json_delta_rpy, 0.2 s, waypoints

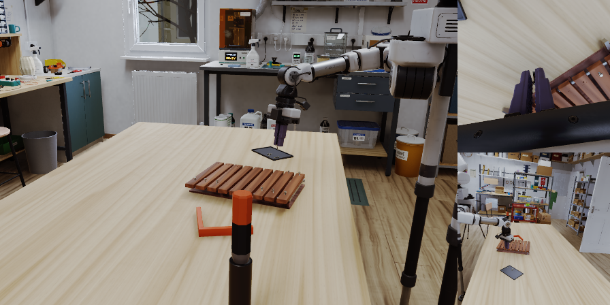R 589 -212 104, 11 12 -99, -74 67 1, 6. Base. Camera 547 1205 494, 14 -95 -29, -99 -15 1

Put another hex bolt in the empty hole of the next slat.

{"arm": {"position": {"x": -6.7, "y": 52.0, "z": -10.3}, "rotation": {"roll": 6.8, "pitch": -5.3, "yaw": 3.2}, "grip": 0.00}, "base": {"forward": 0.0, "left": 0.1, "turn_left": 0.0}}
